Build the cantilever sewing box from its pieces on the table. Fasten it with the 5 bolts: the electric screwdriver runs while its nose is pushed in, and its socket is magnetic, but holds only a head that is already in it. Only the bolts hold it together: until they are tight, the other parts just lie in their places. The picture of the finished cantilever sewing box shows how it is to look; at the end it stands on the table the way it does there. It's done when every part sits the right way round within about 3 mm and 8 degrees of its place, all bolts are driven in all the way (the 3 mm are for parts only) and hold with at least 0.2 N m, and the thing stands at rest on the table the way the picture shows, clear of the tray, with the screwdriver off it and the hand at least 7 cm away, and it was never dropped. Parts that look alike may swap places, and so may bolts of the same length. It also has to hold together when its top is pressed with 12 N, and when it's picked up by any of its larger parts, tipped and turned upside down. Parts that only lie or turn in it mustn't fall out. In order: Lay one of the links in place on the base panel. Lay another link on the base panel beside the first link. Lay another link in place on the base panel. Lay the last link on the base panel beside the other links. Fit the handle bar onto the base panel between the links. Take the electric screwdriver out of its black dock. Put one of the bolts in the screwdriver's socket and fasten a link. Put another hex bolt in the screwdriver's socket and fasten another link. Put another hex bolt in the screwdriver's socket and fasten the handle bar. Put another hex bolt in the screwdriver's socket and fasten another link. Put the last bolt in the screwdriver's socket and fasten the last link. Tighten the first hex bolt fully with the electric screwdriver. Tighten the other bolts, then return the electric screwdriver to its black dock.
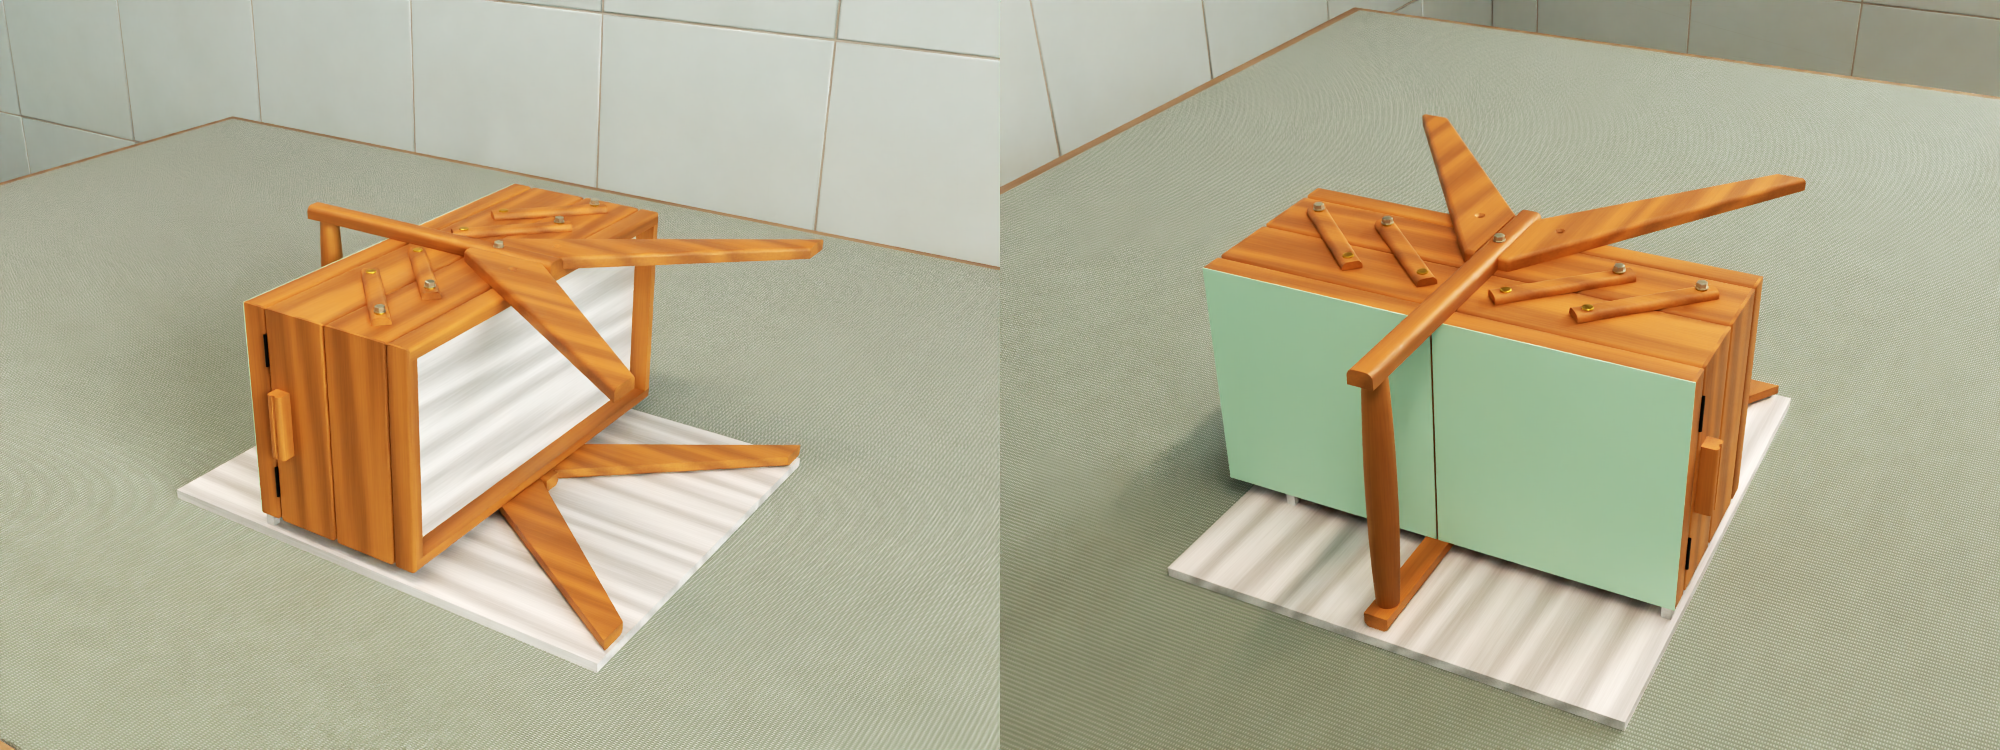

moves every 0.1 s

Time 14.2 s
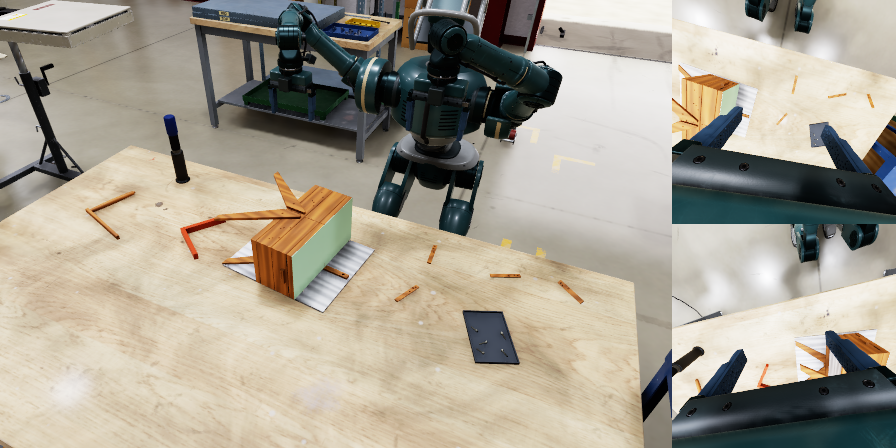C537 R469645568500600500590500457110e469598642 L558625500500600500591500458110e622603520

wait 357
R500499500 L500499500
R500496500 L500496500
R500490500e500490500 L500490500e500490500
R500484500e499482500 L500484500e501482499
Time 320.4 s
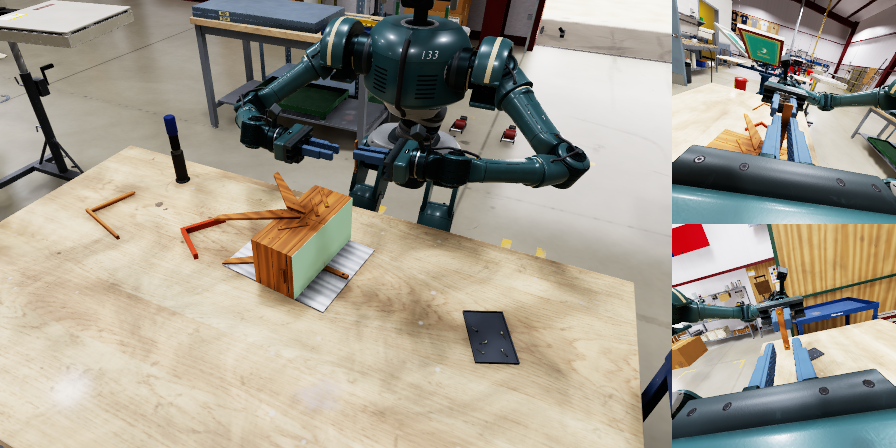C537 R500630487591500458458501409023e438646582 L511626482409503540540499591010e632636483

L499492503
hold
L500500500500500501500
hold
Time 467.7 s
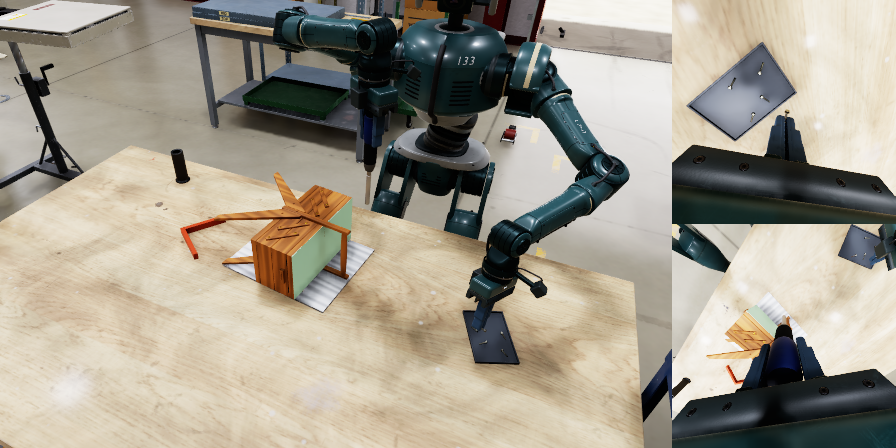C537 R521618477501600501549500413034e475577537 L578697417484596479423474442001e648635470

R542509475 L494486506490514506500
R541509477 L493486507490513506500
R538508478 L492487507490513506500
R530506481 L492488507490514506500
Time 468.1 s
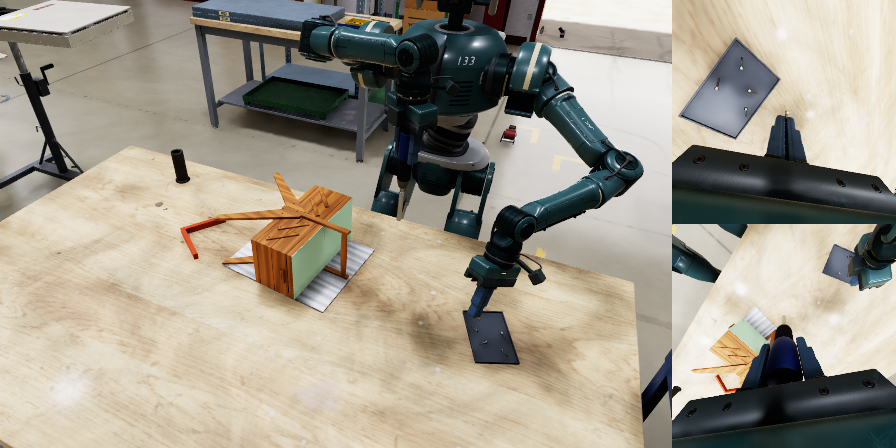C537 R539623467501600501550501413034e491579525 L575691420470590469416460464001e656634473

R520504486 L492488508490514506500
R510501492 L492488509490513506500
L492489510490513506500
L493489510490514506500
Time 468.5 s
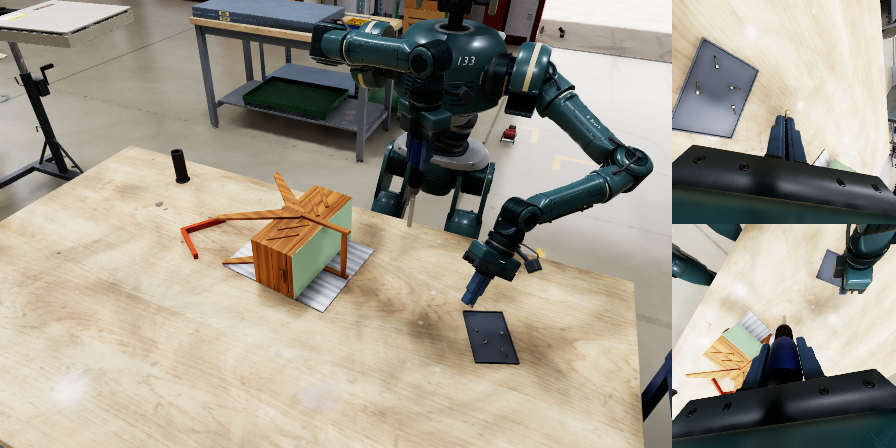C537 R543623464501600501549500413034e497580521 L571686424455581463415448489001e663633476

L493490510490514507500
L493490509490513507500
L493490509490513506500
L492490509490513506500
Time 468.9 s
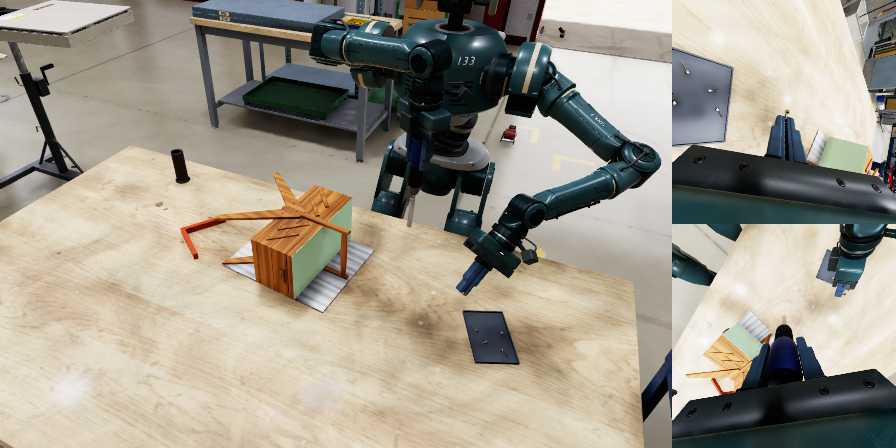C537 R543623464501600501549500413034e497580522 L568682428440571462421441515001e668632479

L492491509490513506500
L493492510490514506500
L493493511490514506500
L493493511490513506500e506493502
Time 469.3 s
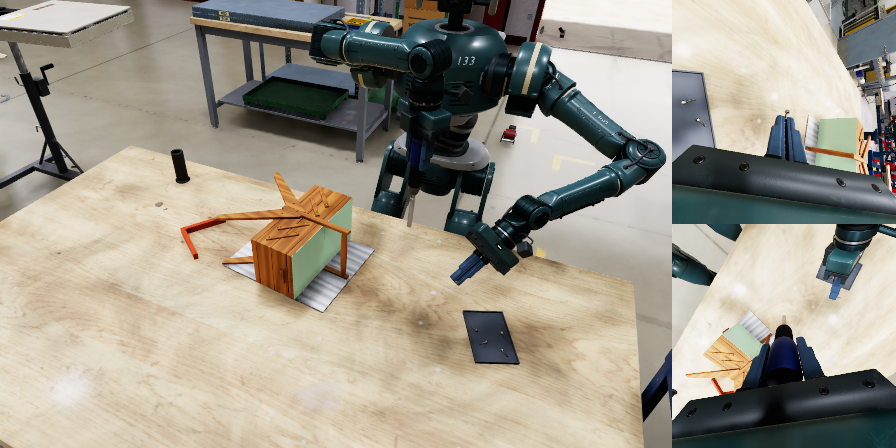C537 R543623464501600501549500413034e497580522 L565678433427559466432439540001e672631481

L492493511490513506500
L493493511490514507500
L494494511490514507500
L494495511490513506500
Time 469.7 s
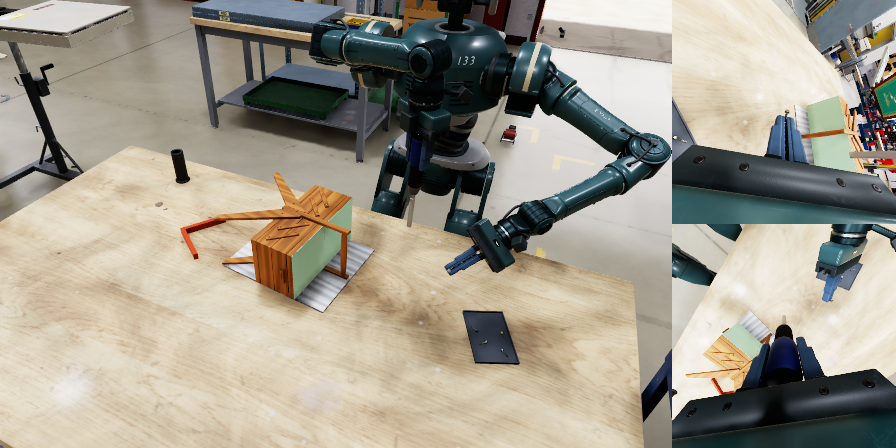C537 R543623464501600501549500413034e497580522 L562675437415546475449441562001e674628481

L494495510490512505500
L494496511490512505500
L494497512490513505500
L493497513490514506500
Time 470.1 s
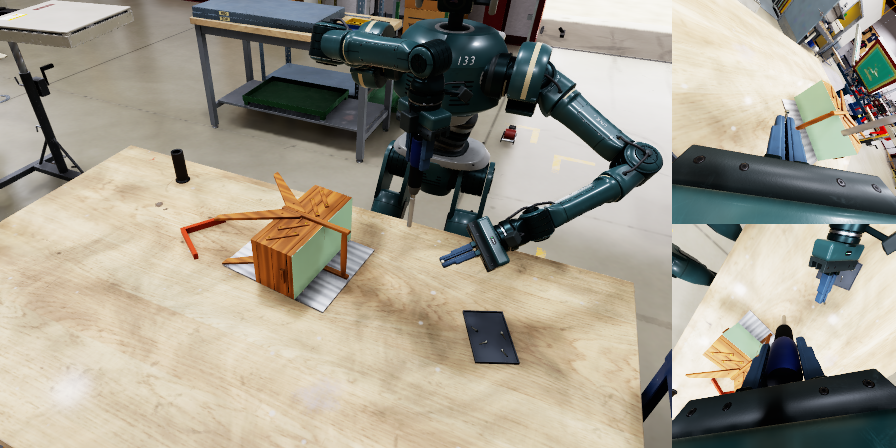C537 R543623464501600501549500413034e497580522 L559674442408537485467448578001e674635484

L493497513489514507500
L493498513489514507500
L494499512489514506500
L494499512489513506500
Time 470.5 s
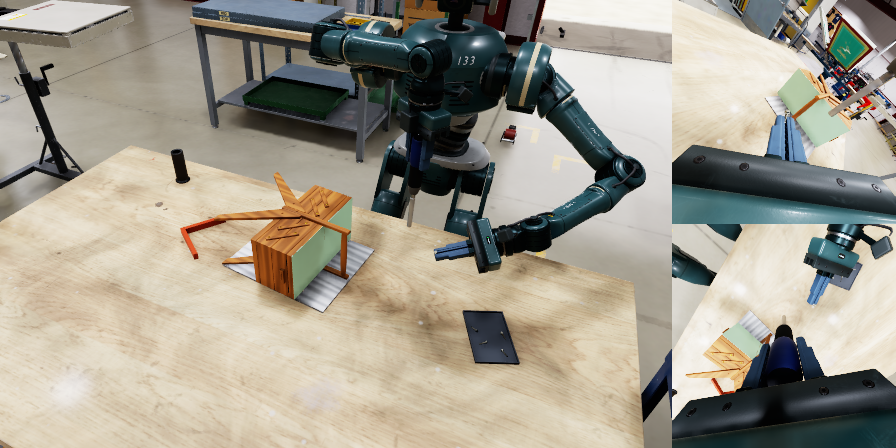C537 R543623464501600501549500413034e497580522 L556673448403526501490459591001e671646489

L495499512490513506500
L495500512490514506500
L495500512490514506500
L495501512490513506500
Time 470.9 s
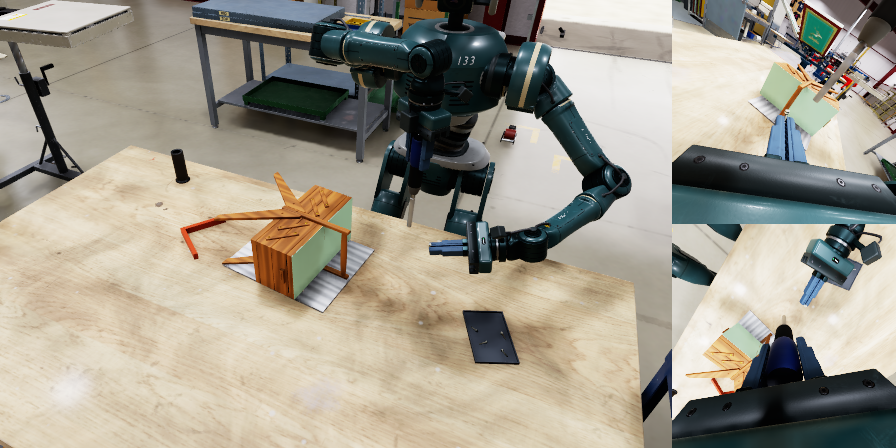C537 R543623464501600501549500413034e497580522 L554673453403518517512474596001e666652490

L495501512489513506500
L495501512489513506500
L496502513490514506500
L494502514491513506500
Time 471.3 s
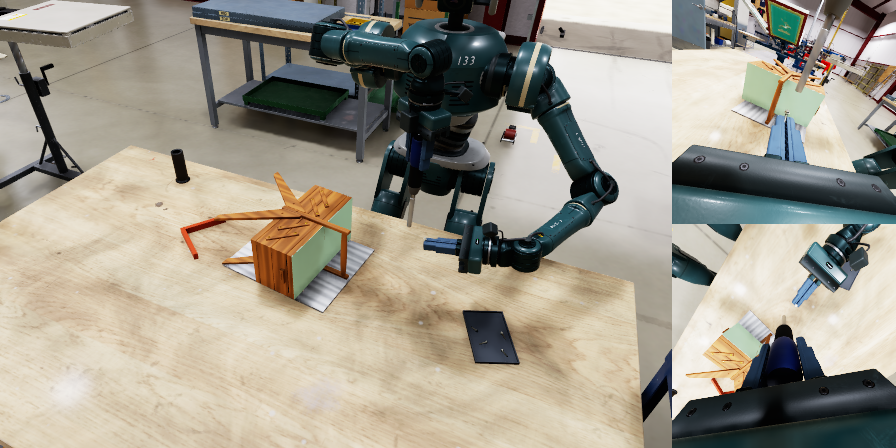C537 R543623464501600501549500413034e497580522 L552674459407513535534491594001e659656489

L489500515491512505500
L485499514493509503500
L482499510
L486499506
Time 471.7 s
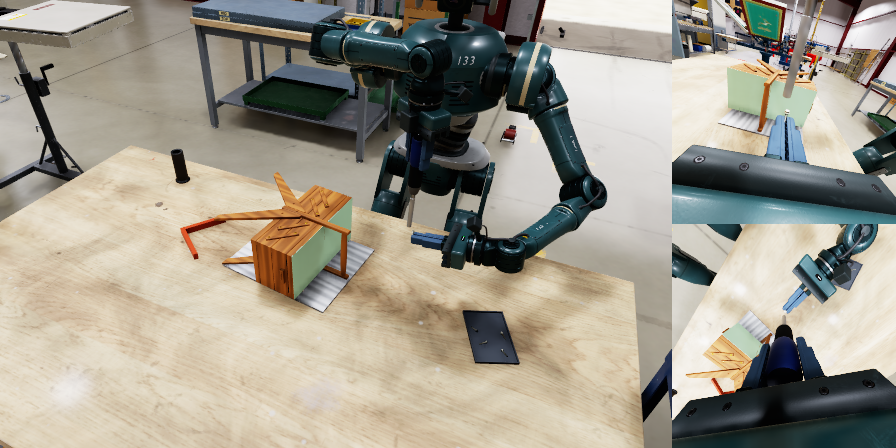C537 R543623464501600501549500413034e497580522 L545673464411513543544500590001e653659487

L494499503500500500500
hold
hold
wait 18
R502500501
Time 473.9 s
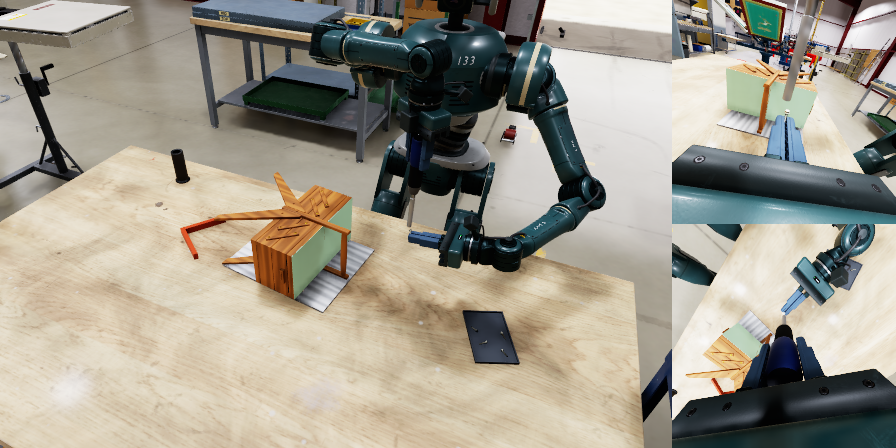C537 R543623464501600501549500413034e497580522 L544673464411513543543500590001e652659487

R504502503
R504504503
R502505501
R501504500
